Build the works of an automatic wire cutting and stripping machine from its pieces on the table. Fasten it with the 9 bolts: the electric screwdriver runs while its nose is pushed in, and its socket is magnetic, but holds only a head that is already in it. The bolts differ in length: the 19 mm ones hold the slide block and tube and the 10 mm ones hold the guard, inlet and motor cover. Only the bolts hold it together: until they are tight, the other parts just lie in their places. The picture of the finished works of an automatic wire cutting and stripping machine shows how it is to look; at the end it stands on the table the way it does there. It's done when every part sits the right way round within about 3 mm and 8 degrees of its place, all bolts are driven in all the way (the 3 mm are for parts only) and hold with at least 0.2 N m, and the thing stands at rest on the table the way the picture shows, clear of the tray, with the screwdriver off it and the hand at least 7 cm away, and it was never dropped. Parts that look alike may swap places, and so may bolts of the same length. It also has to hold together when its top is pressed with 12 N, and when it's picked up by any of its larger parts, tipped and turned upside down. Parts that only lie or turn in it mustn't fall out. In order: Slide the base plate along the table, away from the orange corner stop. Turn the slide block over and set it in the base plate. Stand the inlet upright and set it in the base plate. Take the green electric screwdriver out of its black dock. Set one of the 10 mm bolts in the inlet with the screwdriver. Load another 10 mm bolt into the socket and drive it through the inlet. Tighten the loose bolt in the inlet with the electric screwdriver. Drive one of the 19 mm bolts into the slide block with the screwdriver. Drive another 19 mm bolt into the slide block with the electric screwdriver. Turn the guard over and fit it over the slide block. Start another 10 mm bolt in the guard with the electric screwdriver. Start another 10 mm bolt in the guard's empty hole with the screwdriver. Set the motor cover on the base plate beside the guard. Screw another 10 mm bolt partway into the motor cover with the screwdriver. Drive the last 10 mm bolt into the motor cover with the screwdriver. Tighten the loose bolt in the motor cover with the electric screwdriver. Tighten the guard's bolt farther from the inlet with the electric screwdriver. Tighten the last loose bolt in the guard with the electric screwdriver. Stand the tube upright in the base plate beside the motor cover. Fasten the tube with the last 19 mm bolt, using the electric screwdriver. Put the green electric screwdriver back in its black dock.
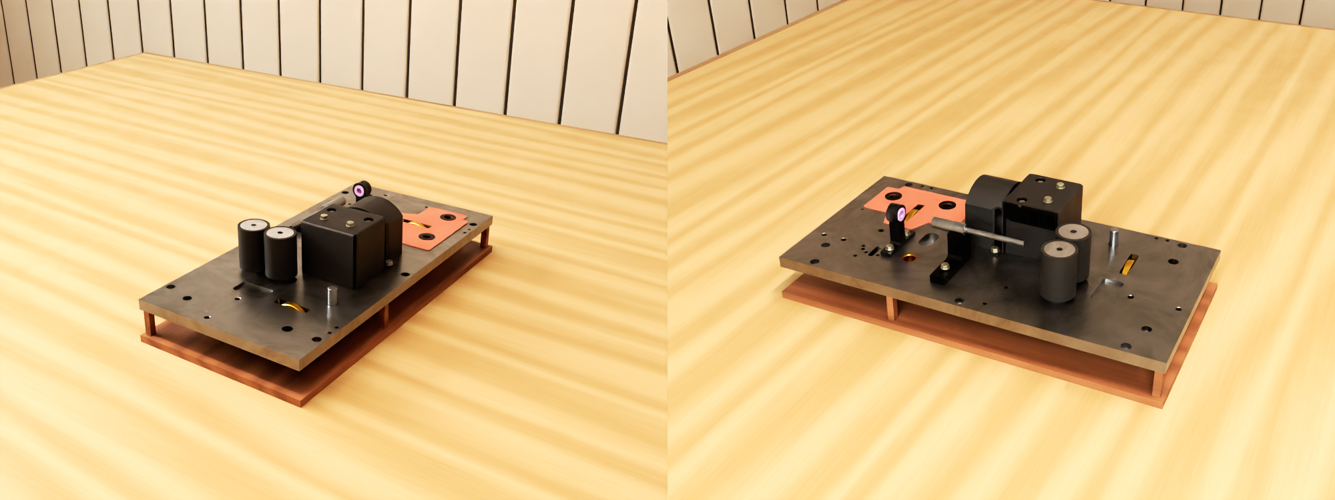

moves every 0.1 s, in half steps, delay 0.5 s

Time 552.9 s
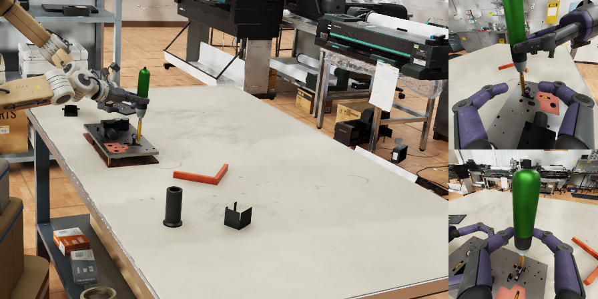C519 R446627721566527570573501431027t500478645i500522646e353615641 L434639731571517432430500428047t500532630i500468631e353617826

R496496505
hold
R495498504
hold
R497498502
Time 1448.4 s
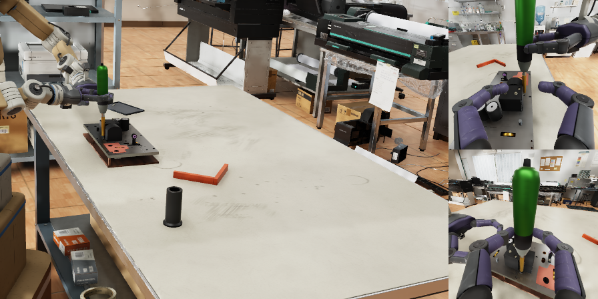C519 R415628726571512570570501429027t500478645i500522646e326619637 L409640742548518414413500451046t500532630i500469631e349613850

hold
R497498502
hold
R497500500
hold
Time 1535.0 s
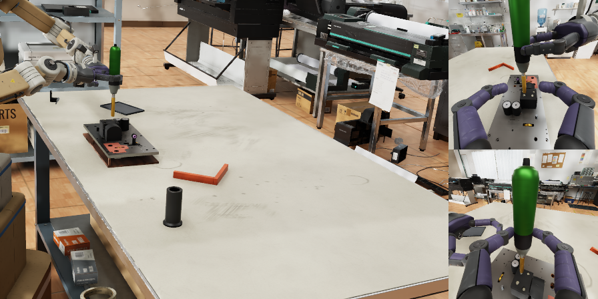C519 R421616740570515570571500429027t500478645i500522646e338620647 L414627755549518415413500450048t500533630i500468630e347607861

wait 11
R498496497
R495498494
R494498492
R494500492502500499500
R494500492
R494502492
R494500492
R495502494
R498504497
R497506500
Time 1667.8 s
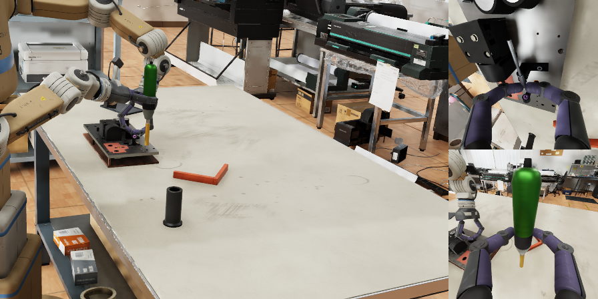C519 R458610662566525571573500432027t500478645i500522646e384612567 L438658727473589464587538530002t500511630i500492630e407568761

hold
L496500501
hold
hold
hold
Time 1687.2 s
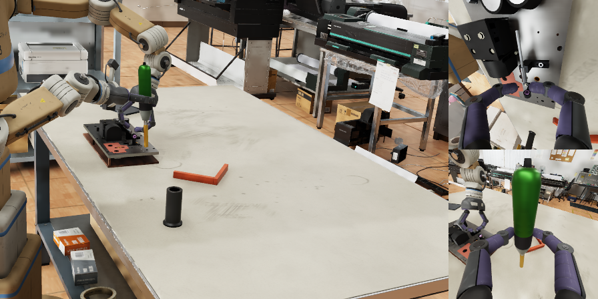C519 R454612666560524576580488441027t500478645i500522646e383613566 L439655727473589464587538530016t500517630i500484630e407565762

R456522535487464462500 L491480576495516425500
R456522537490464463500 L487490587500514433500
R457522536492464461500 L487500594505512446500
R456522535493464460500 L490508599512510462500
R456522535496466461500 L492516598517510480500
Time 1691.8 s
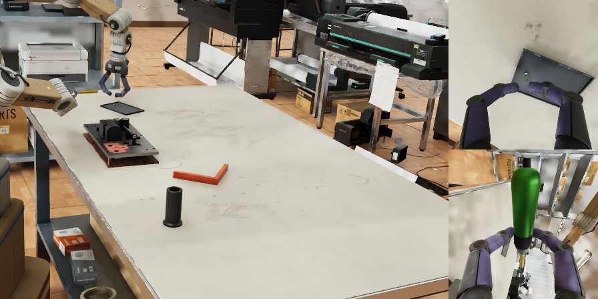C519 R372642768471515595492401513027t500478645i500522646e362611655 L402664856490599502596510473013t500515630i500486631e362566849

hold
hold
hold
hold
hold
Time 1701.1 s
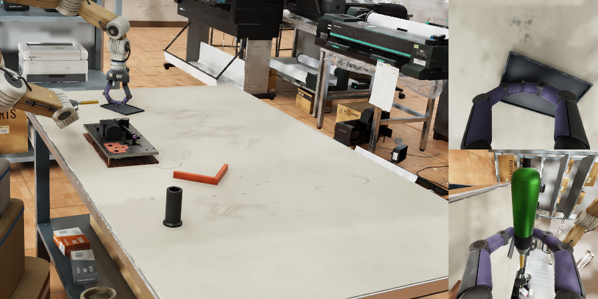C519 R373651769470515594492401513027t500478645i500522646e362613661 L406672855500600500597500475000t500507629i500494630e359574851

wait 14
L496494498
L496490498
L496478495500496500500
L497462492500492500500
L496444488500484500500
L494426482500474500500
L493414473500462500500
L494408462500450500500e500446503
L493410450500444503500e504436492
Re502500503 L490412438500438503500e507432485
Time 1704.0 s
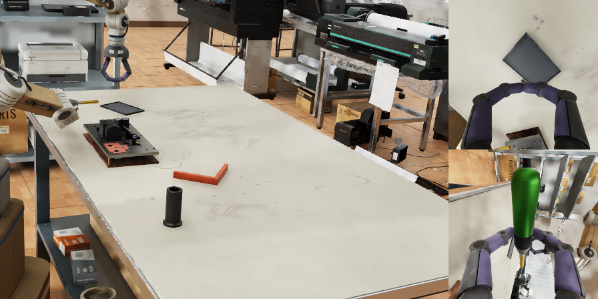C519 R373652769470515594492401513027t500478645i500522646e362613661 L405646846500600500598500519000t500507629i500494630e356559856

L491486413500430503500
L491498417500430503500e530496456
L494510420498428501500e530502453
L497522425499430498500
L498534430500430500500e532524452
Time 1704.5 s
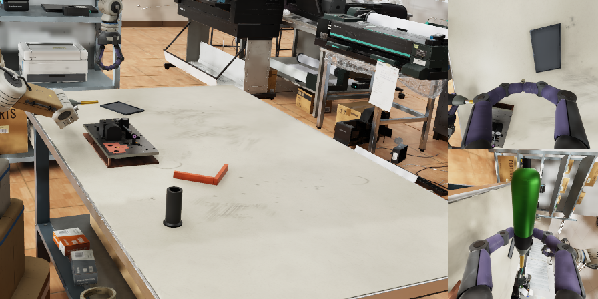C519 R373651769470515594492401513027t500478645i500522646e362613662 L403632826501600500569499572000t500507629i500494630e357545851

L506542434500430500500
L512550442500430500500
L517554453499434498500
L518552464499440498500t500497498
L515542477499454498500
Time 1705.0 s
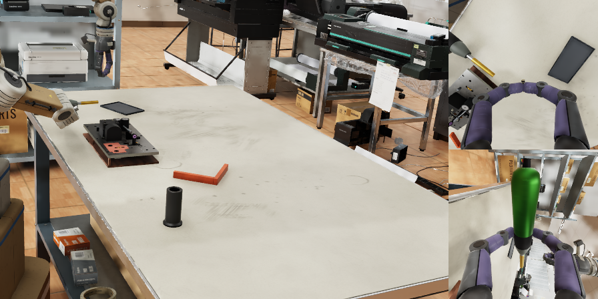C519 R373651769470515594492401513027t500478645i500522646e362613662 L402635806500600501514499599000t500507629i500494630e364544840

L508530487499468498500i500505497
L504518492500482497500
L500506497
hold
hold
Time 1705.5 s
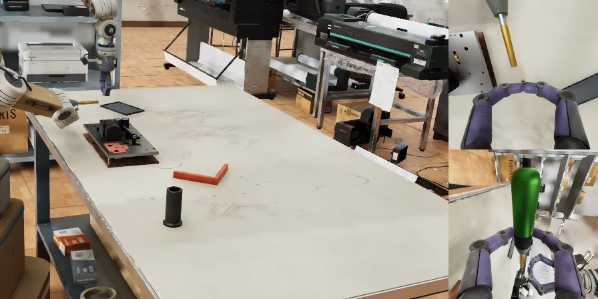C519 R373651769470515594492401513027t500478645i500522646e362612662 L406648793499600501458499591000t500507629i500494630e372555828

L497496500500500500500
hold
hold
hold
hold
hold
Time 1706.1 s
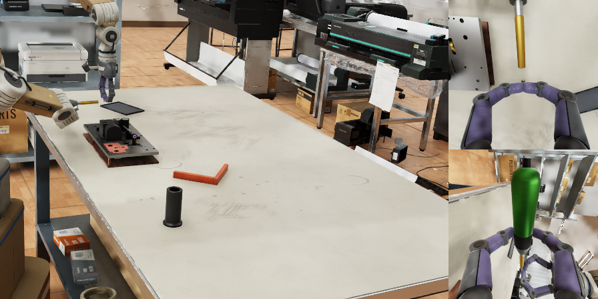C519 R373651769470515594492401513027t500478645i500522646e362612662 L407652792500600501448499585000t500507629i500494630e373559826

hold
hold
hold
hold
hold
hold
hold
hold
hold
hold
hold
hold
hold
Ri500461480
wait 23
L495498496
L490498493
L486498491
L485496489
L485496489
L486498491
L488498494
L489498495
hold
L493498498
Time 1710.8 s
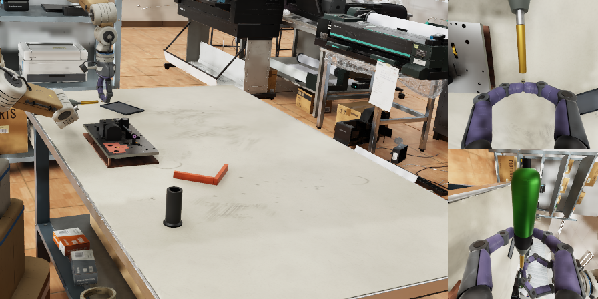C519 R373651769470515594492401513027t500478645i500522646e362612662 L405652790500600501448499585000t500507629i500494630e373559826

hold
hold
hold
hold
hold
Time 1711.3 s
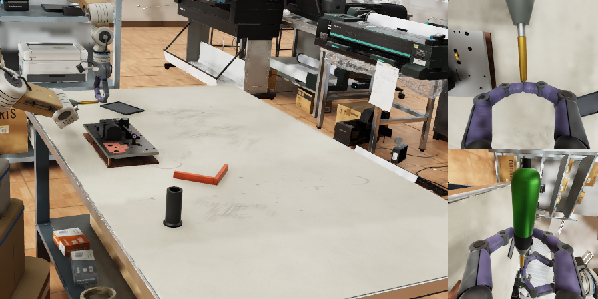C519 R373651769470515594492401513027t500478645i500522646e362612662 L403652789500600501448499586000t500507629i500494630e373560826

hold
hold
hold
L499498498
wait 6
L496498501
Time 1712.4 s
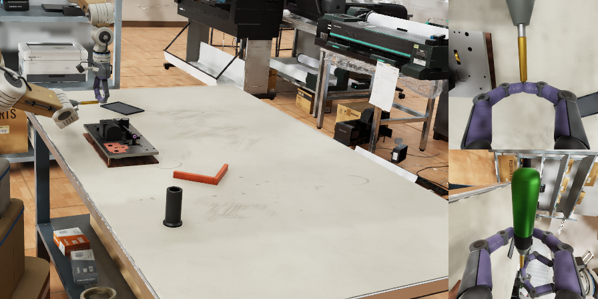C519 R373651769470515594492401513027t500478645i500522646e362612662 L403652789500600501448499585000t500507629i500494630e373560826

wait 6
L496498498
hold
L493498498
R499496498499500498500 L490496497
R499494498489500491500
R497492500474500484500
R498490501466502480500
R500490500465502479500 L496498498
R500490500465500476500
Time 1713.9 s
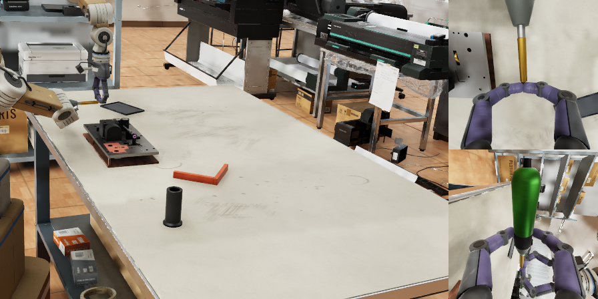C519 R373651769470515594492401513027t500478645i500522646e362612662 L402653789500600501448499585000t500507629i500494630e373560826

R498490501463500477500
R496490501465500479500
R497490502465500479500
R497492502465500479500
R497490502465500479500
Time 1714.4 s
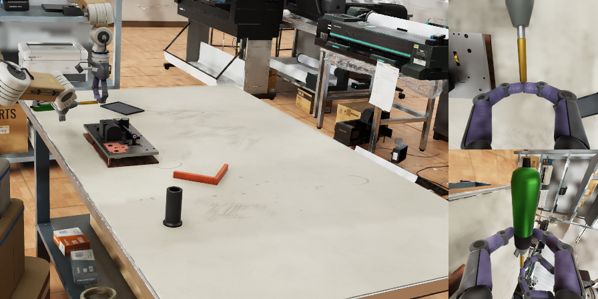C519 R373651769475541588478409536027t500478645i500522646e366607659 L402653788499600501448499585000t500507629i500494630e373560827

R496490501465500479500
R496492501467500479500
R496494501478500487500 L496496498
R497494500i500461479 L495496496
hold
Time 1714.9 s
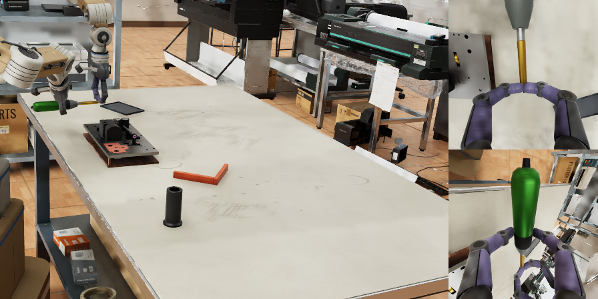C519 R373651769486570570462431561027t500478645i500522646e373596665 L402653788500600501448499585000t500507629i500494630e373560827

hold
hold
hold
hold
hold
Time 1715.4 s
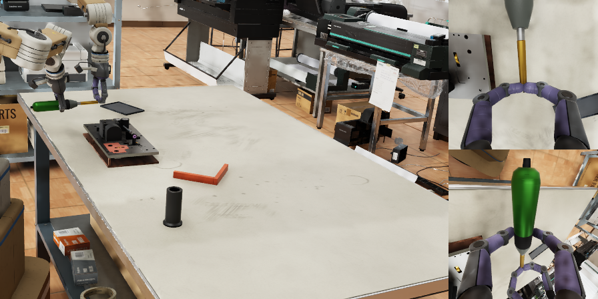C519 R372651769495583555455449573027t500478645i500522646e376587677 L402653788500600501448499585000t500507629i500494630e373560827

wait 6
Lt500497499i500504498
Lt500499499i500501499
Lt500501500i500499500
Lt500504500i500497500
Lt500506500i500494500
Lt500509500i500492500
Lt500508500
Lt500504500
Lt500500501
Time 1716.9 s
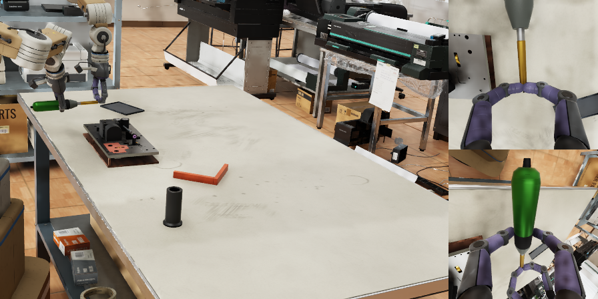C519 R372651769495583555455449573027t500478645i500522646e376587677 L402653788500600501448499585000t500508630i500493630e373560827

L500496500t500498500
L502496503
R492496496 L510498507t500499500
R488496494 L515498511
R483496490 L521498512e503496490
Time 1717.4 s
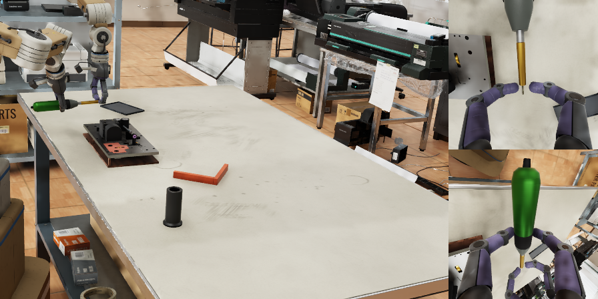C519 R373651769495583555455449573027t500478645i500522646e376587677 L402653788500600501448499586015t500517630i500485630e373560827

R482494489e504496492 L521496512
R487494489 L514496505
hold
hold
L497496500
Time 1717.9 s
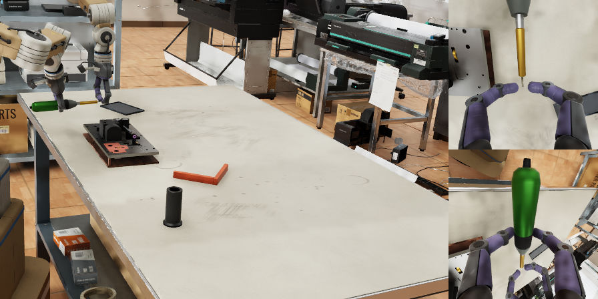C519 R371651769495583555455449573027t500478645i500522646e376588677 L404653790499600501448499585014t500515630i500485630e373560826

hold
hold
hold
hold
hold
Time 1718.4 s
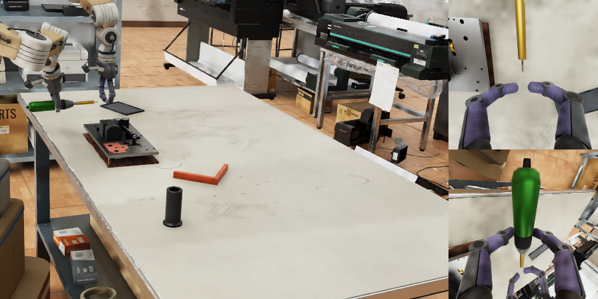C519 R369651768495583555455448573027t500478645i500522646e376587675 L407653791499600501448499585014t500515630i500485630e373559825

hold
hold
hold
hold
hold
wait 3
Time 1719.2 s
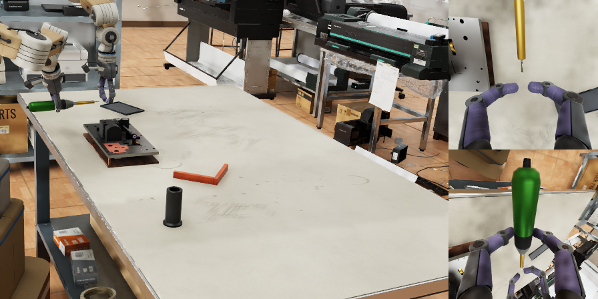C519 R369651768495583555455448573027t500478645i500522646e376587675 L407653792500600501448499585014t500515630i500485630e373559825

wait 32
R498490497500502500500
R495478494501506502500
R495458489502510503500
R493438483502516506500
R495420479504522509500 L499496496496496498500t500512500i500488500
R497406472507528512500 L503496490492490496500t500517501i500484501
R504404468509530516500 L507492480484478492500
R508402464510534517500 L514486468472466488500i500492500
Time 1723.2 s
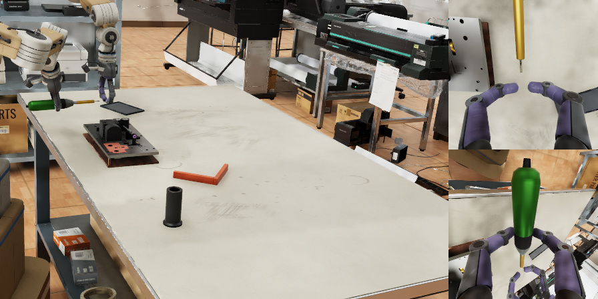C519 R369649767495583556456448573027t500478645i500522646e377587675 L407653792500600501448499585014t500515630i500485630e373559825

R516404461513538521500 L520480456461454487500
R523410456515540521500e502450439 L524474448451446487500
R529418454517542523500e499448427 L528474443443442487500t500500499
R534424455518544524500 L529476442439440490500
R541434458519544526500 L530478443436444497500
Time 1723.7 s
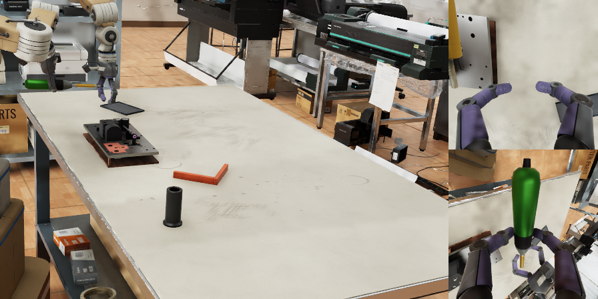C519 R369630762500580560477442578027t500478645i500522646e379579669 L408652790502600495442505581041t500530631i500472631e372560828

R548444457522544526500 L532480442432448502500
R549456459522542526500 L531478440429452505500e466570525
R550468463522542526500 L529478442427456509500
R554476465523544525500 L529476442424460511500
R555486470525542524500 L529478444423466514500
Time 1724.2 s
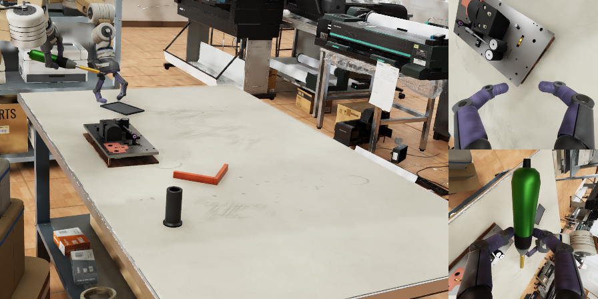C519 R376608752509572568516431571027t500478645i500522646e380567653 L416647775523589460415539537047t500532630i500469631e365569844

R557492473525542524500 L528478447425470515500
R557498476524542522500 L526484454433478514500
R558500478525542521500 L520488463447484512500
R557504480528542522500 L513492471461490508500e496542464
R553508484528542522500 L507494482478494504500
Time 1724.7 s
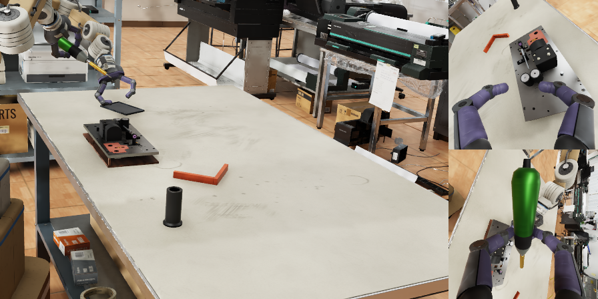C519 R390598742521562575556429543027t500478645i500522646e375569639 L425641759542556429410535475047t500532630i500469631e357587849

R552512487530542520500
R552514489530542518500
R553520491530540518500 L497496500499500498500
R552524494533540518500
R554528495535540517500 L497498500
